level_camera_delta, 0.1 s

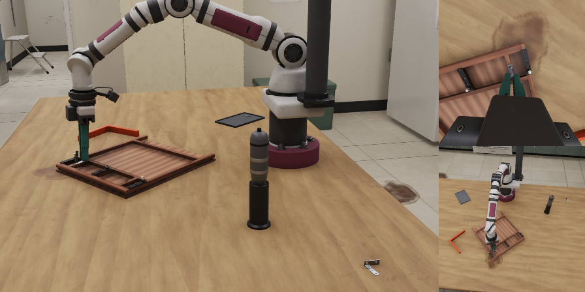R -363 457 1273, -8 100 -2, -48 -2 88, 6. Camera 1254, -1 33 95, 100 2 0

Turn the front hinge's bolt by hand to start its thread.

R501502498496545499501
